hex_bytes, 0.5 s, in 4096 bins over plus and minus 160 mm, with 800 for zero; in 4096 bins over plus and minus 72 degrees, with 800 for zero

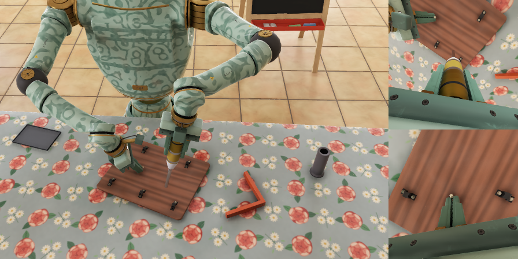R -199 987 802, 40 91 10, 26 0 -96, 2. L -65 812 719, -22 97 -8, 97 21 -9, 37. Base. Camera 1012, -1 71 71, 100 1 0

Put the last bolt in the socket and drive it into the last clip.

800800800800800800FEFCCD7DC8C2A8170E7ECC17800800800
